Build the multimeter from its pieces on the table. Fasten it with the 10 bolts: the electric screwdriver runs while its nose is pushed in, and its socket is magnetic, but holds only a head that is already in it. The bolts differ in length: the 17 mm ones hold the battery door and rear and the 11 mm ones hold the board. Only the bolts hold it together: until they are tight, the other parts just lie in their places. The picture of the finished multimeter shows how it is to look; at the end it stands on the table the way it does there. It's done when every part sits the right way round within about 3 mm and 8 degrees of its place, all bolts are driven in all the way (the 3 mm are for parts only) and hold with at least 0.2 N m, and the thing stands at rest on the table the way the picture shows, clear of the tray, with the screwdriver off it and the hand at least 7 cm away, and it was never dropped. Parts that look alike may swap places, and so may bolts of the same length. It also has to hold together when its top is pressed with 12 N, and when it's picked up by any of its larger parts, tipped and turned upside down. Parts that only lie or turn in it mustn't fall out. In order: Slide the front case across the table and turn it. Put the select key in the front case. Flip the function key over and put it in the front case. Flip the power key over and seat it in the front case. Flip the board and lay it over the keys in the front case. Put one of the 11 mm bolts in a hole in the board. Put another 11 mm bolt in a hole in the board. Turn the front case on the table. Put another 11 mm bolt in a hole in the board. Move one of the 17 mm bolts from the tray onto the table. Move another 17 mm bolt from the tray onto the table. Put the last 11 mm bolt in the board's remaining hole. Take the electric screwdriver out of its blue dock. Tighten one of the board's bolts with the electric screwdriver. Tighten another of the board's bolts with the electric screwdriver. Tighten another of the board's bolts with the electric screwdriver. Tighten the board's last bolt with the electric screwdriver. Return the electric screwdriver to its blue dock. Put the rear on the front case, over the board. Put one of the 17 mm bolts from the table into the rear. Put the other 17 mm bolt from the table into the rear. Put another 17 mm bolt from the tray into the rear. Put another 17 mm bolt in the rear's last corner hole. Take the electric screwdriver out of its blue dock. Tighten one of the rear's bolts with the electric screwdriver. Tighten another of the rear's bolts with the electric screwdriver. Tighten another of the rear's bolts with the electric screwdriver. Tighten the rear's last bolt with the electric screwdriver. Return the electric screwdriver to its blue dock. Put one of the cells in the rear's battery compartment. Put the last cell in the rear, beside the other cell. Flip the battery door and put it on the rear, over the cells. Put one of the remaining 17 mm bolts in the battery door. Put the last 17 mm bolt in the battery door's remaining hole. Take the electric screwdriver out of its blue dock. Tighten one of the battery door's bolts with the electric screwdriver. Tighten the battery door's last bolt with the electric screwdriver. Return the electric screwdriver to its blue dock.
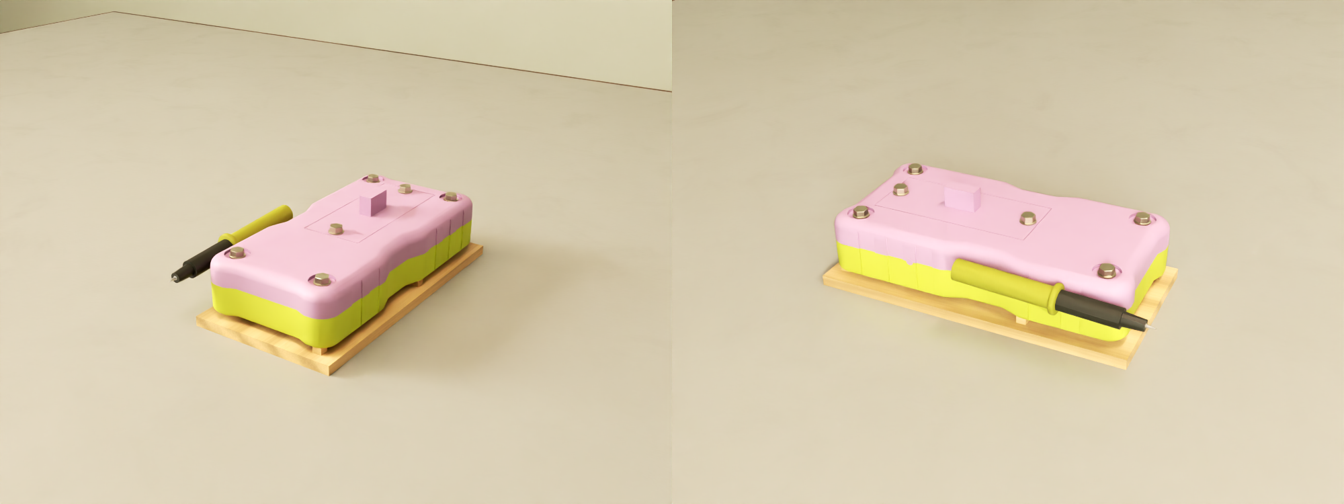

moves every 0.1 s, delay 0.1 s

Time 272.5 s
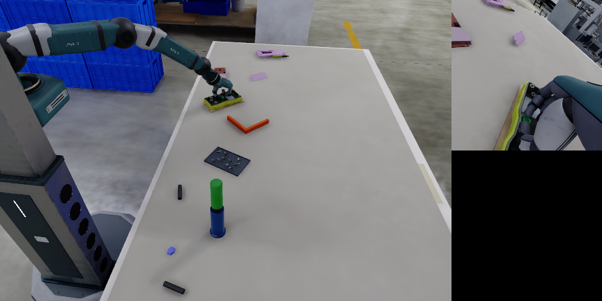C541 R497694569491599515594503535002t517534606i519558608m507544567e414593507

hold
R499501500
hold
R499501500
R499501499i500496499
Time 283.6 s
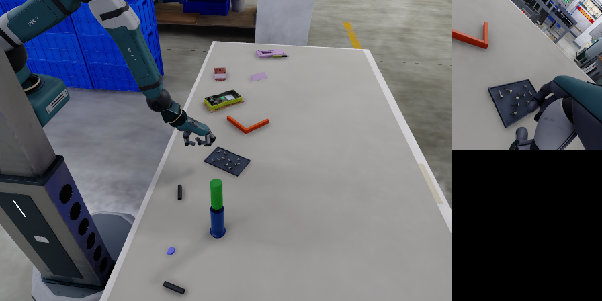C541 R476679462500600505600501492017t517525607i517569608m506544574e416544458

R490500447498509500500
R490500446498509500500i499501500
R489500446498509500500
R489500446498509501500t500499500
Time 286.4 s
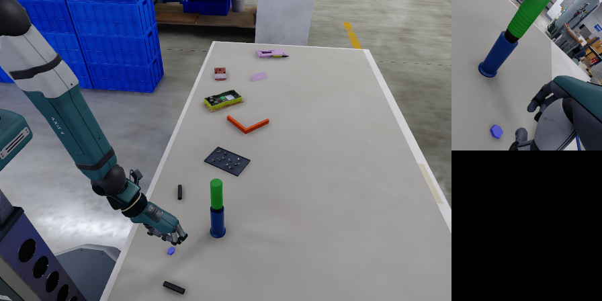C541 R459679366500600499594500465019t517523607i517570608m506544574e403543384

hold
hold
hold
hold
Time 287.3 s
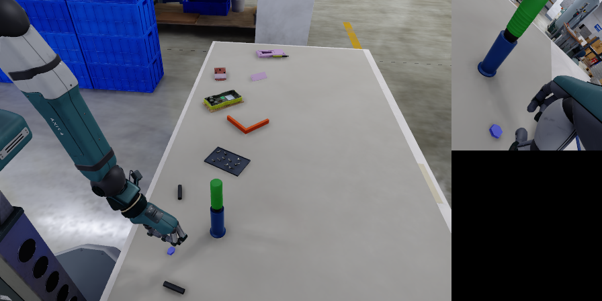C541 R459679366500600499594500465019t517523607i517570608m506544574e403544384

R499511499
hold
hold
hold
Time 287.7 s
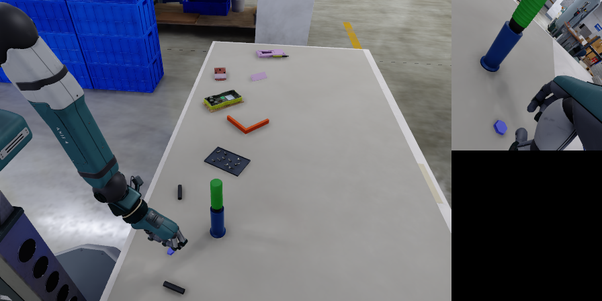C541 R459684366500600499594500465019t517523607i517570608m506544574e405547383

hold
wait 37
R500500506500499500500
R502500517500497500500
R504500529500494500500t500501500i500499500
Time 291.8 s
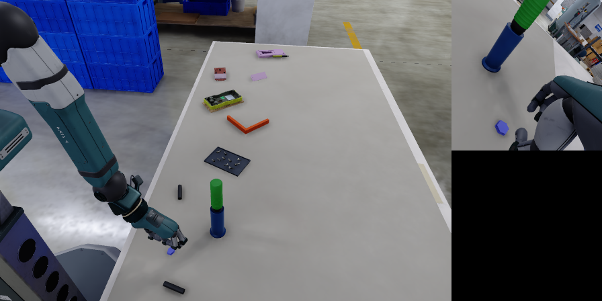C541 R459684366500600499594500465019t517523607i517570608m506544574e405547383

R506500537500492500500
R506500542500491500500
R506500544500490500500
R506500542500491500500
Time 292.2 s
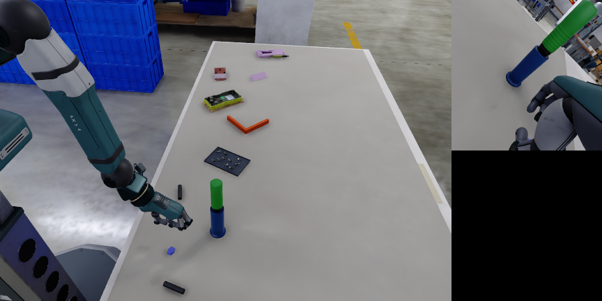C541 R461684382500600499597500477018t517524607i517570608m506544574e407547391

R506500539500492500500
R504500530500494500500
R502500516
hold
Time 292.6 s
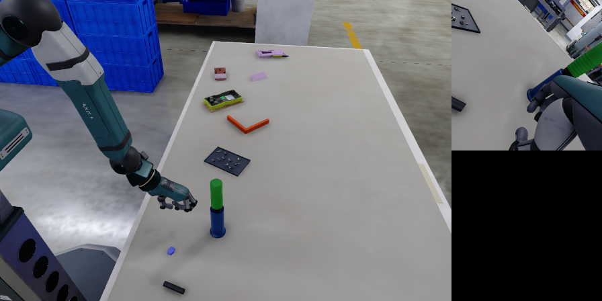C541 R463684396500600499599500488018t517524607i517570608m506544574e409547399

R500500502500500500500
R500500501
B499500500
B491500500
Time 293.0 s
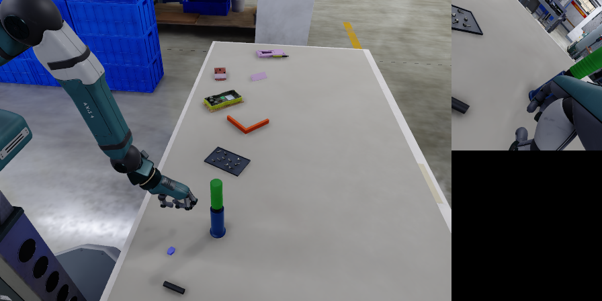C541 R463684396500600499599500488018t517524607i517570608m506544574e409547400

B476500499
R500499498 B460500499
B450500499
B446500499
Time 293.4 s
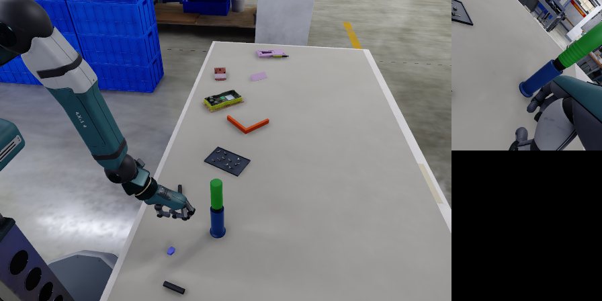C541 R462684388500600499599500488018t517524607i517570608m506544574e408547391

B451500499
B461500499
B477500499
hold
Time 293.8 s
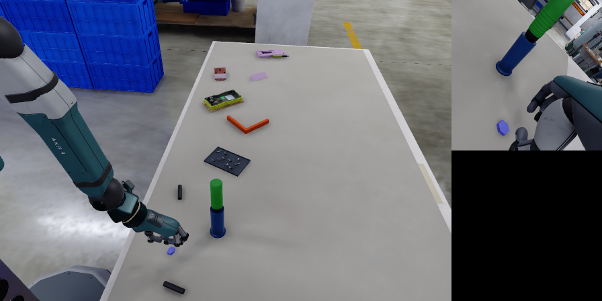C541 R459684366500600500599500487018t517524607i517570608m506544574e405547371

hold
hold
R500500499
hold
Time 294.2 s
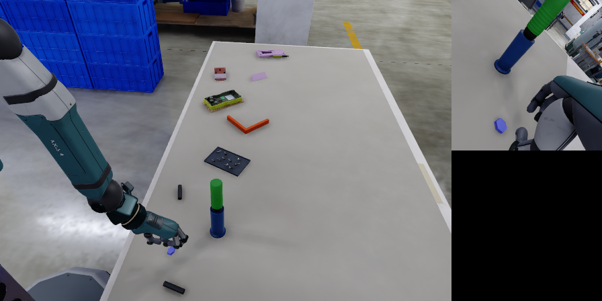C541 R459684365500600499599500487018t517524607i517570608m506544574e405547369

hold
hold
hold
hold
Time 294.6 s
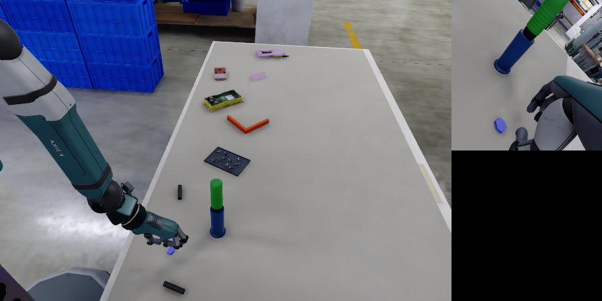C541 R459684365500600499599500487018t517524607i517570608m506544574e405547369

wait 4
R500501501
R500510503
R500519505500499500500
R500527507
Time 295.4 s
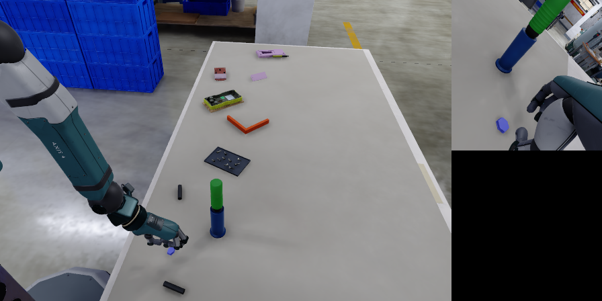C541 R459687366500600500599500488018t517524607i517570608m506544574e405548369

R501529508501499500500
R500524506
R499517503
R499509501
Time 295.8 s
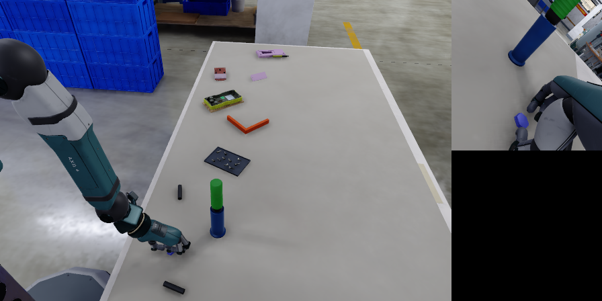C541 R459697368500600500599500489017t517524607i517570608m506544574e410558370

R500503500
hold
Rt501504500i501495500
hold
Ri501495500
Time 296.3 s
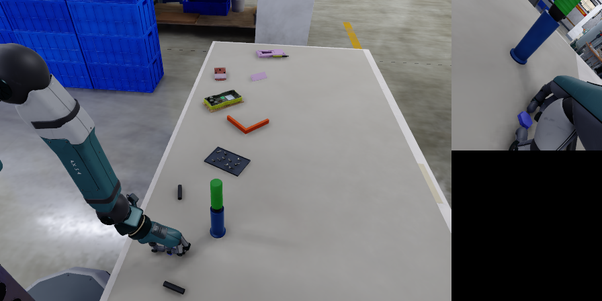C541 R459698368500600500599500489016t517525607i517568608m506544574e411560370

Rt500503500i500495500
Ri500495500
Rt500502499i500495500
Rt500503499i500495500
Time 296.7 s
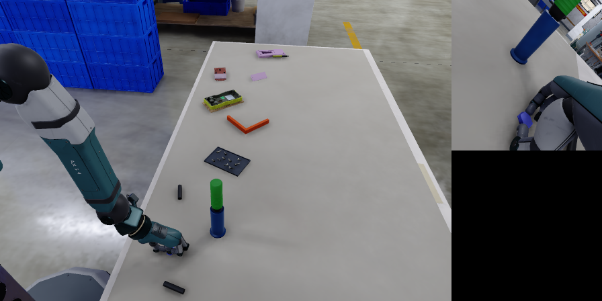C541 R459698369500600500599500489009t518529607i518563608m506544574e411560370

Rt500500499i500499499
Rt500504498i501496498m500500498
Rt501507497i502493496m500500497
Rt501508497m500500497
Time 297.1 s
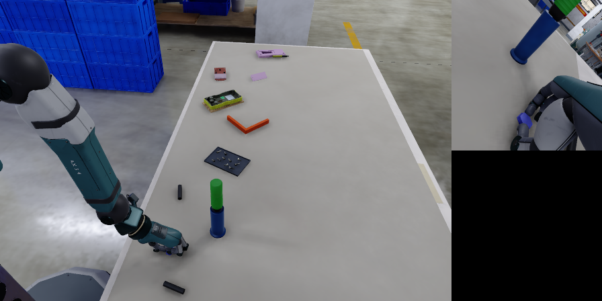C541 R459698369500600500599500489007t518530606i518561608m506544574e411560370

Rt500509496i501490496m500500497
Rm500500497
Rm500500497
Rm500500497
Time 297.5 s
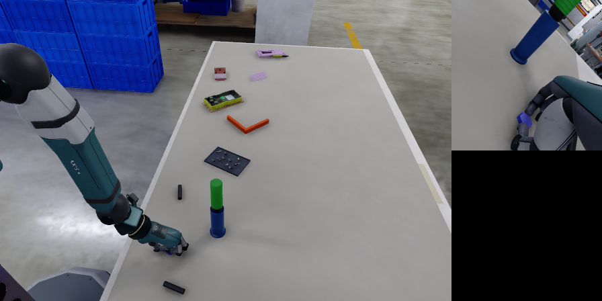C541 R459698369500600500599500489007t518530607i518561608m506544570e411559370

Rt501509495m500500497
R500500500t501508496i502491496m500500497
R500496500499499500500t500506496i501492496m500500497
R499491500498497500500t500505497i501493497m500500497
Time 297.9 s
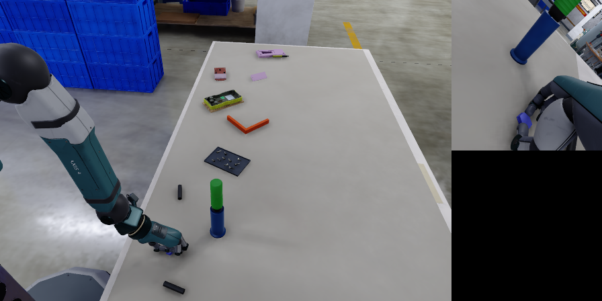C541 R459698369500600500599500489007t518530607i518561608m506544566e411559370

R499490500495493500500t500504497i501494497m500501498
R498493501492488500500
R497496502490485500500t499503498i501495497
R497496502489485499500
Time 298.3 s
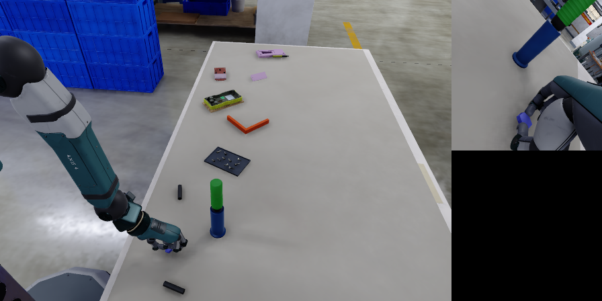C541 R458695368500600493600500498007t518531607i518561609m506545563e410556371

R496497501489485498500m500500501
R495498502489485497500
R494499502489486497500t500502498m500500502
R494499502489486496500
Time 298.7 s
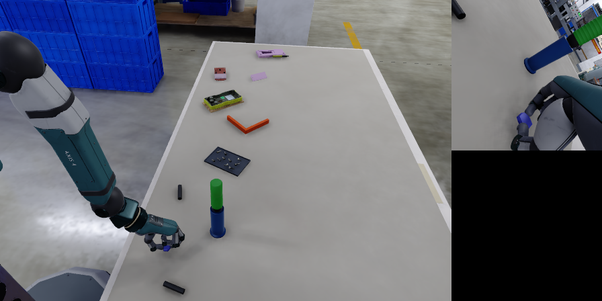C541 R457694368506597478598499520007t518531607i518561608m506545564e409555372

R495499502488486496500
R494499502488486496500
R494499502488487495500m500499501
R493500502488487494500
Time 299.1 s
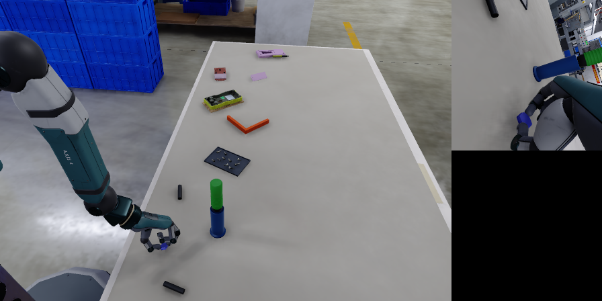C541 R455693369517592464592499540007t518531607i518561608m506545565e410556374

R492500502488488493500
R491500502488489492500
R492500502488489491500
R492501502488489491500
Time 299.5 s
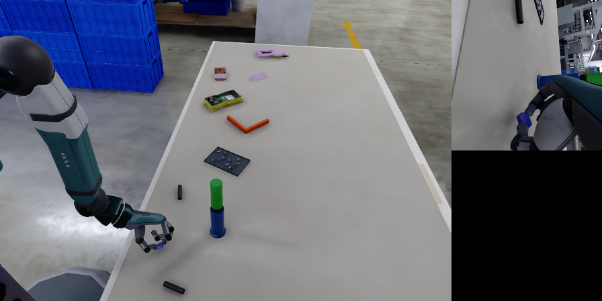C541 R453692369533582453583499556007t518531607i518561608m506544566e411559375

R492501501488490491500
R492501501487491490500
R493501501488491488500
R495502502488492487500
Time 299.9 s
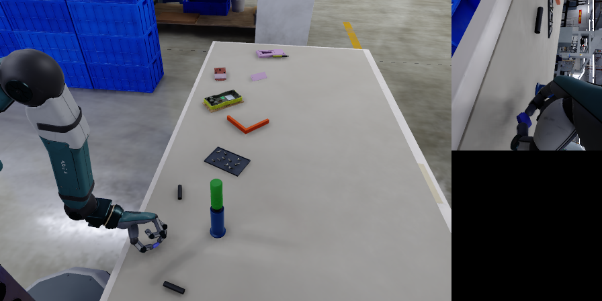C541 R450692370547570446575500566007t518531607i518561608m506544566e413566376

R496502501488493487500
R496502500488494487500
R496502500488495487500
R497502501488495486500
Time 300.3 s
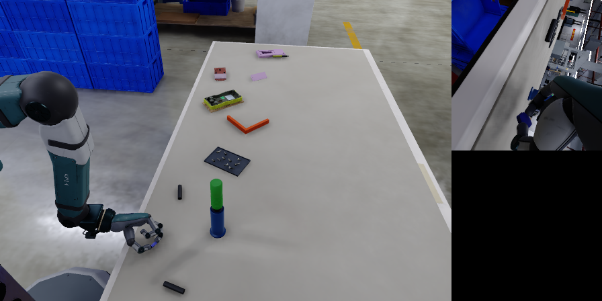C541 R449692370566547441567499574007t518531607i518561608m506544566e416577377

R498502501488496485500
R498503500488497485500t499502499
R499504500489498486500
R499503501490498487500i501496498
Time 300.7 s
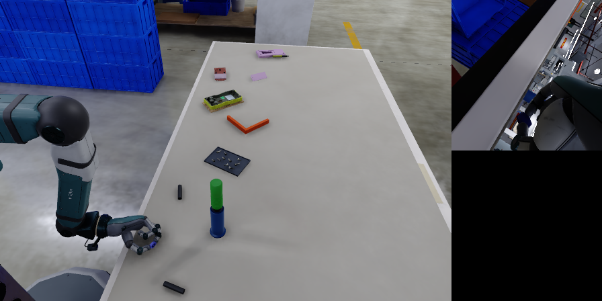C541 R448692370576522439562500578007t518531607i518561608m506544566e417591378

R498502501494499492500t500500499i500502501
R497501502t500494501i498509502m500500502
R497498502t500489501i498515501m500500506
R496496502500499500500m500500506
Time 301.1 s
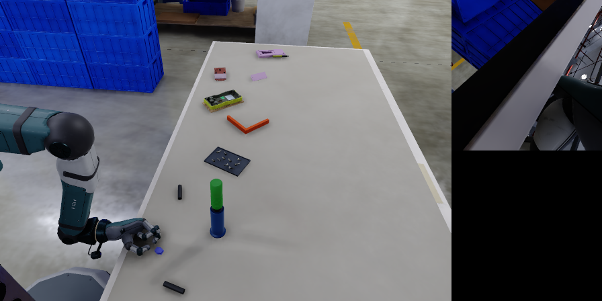C541 R448692370579507439561500579007t517530606i518561608m506544566e416599379

Rt499495500m500500505
R499499501m500500503
hold
Rm500500501
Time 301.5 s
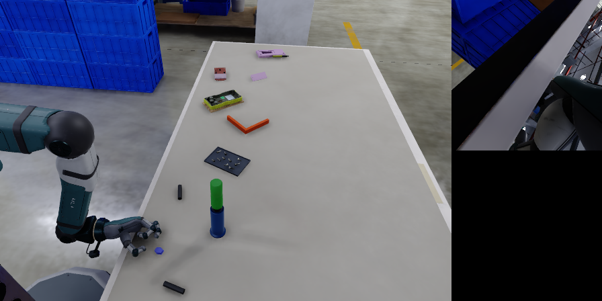C541 R447691371580507440560500580021t516522607i517573608m506544573e416599379

hold
R500497500501500500500
R499490500504500502500
R499485500507501504500
R499488500512502506500
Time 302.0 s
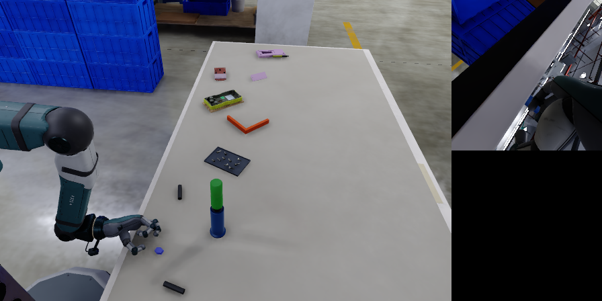C541 R446688371579511440561498580022t516521607i517573608m506544574e416596379

R500493499515503508500i500499500
R500496499517503509500
R500497499517504509500
R499497498517505508500
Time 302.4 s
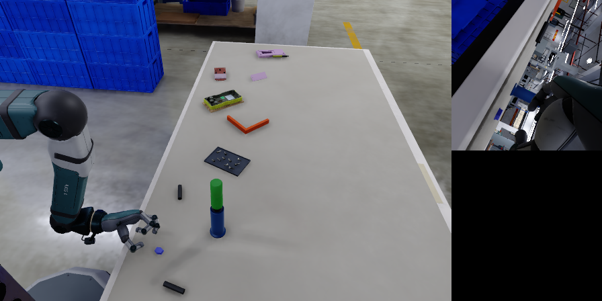C541 R446686371575529441564489576021t516521607i517572608m506544574e417586378

R500496498517505508500
R500496498516506508500
R500496498516506509500
R500497498516507509500
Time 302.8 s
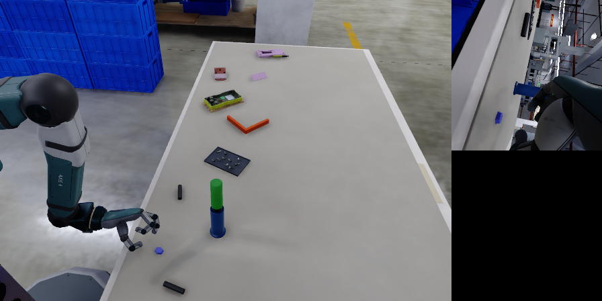C541 R446686370565554447572478566021t516521607i517572608m506544574e416576377

R501497499516507508500t500501499
R501497498516508508500
R500497498516509508500
R500497498516509508500
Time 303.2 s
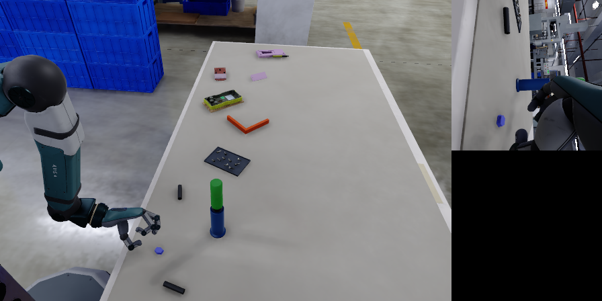C541 R445686370552572455581474552020t516522606i517572608m506544574e414567375

R500498498515509508500
R501498498515510507500
R501497498515510507500
R500497497514511508500
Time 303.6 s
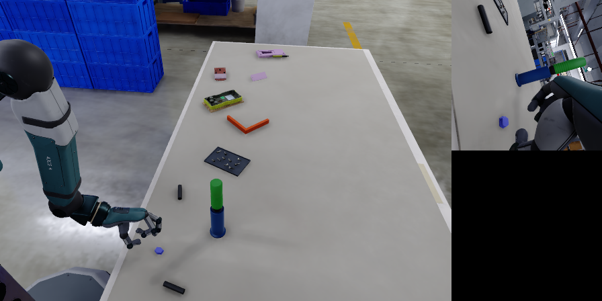C541 R445685370539586467590473534020t516522606i517572608m506544574e411559373

R500498497514511508500i500499500
R501498497514511507500
R501498498513512507500
R500498498513512507500
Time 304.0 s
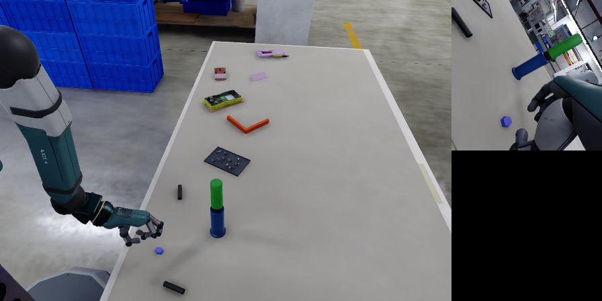C541 R445685369525595480596478514020t516522606i517571608m506544574e408553372

R500498497513512507500t500501500
R500499497513513507500
R500498497512513507500
R500498497512513507500
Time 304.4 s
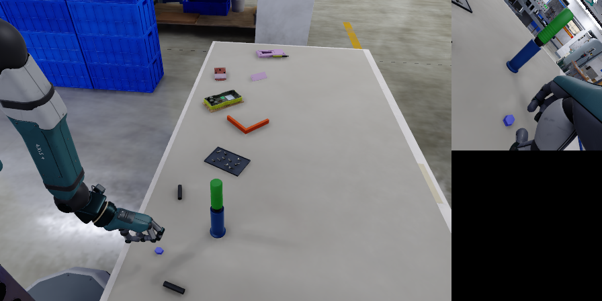C541 R444685369514599493599485495019t516523606i517571608m506544574e406548370

R500499497511513507500
R500499498510512506500
R500499498507509505500
hold
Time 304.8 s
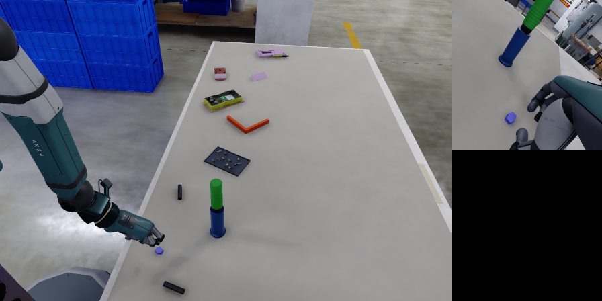C541 R444684369504599509596498474019t516523606i517571608m506544574e404545369

hold
R500500500500500500500
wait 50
R500500496500501500500
R501500486499503500500
R502500474499504500500
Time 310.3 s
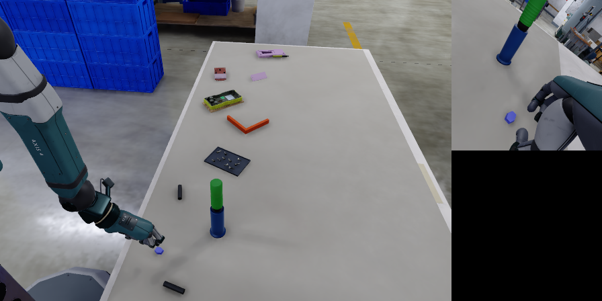C541 R444684368503599510596500472019t516523606i517571608m506544574e403544368

R502499464498506501500
R501499458498507501500
R502498455497507501500
R502499455497506501500
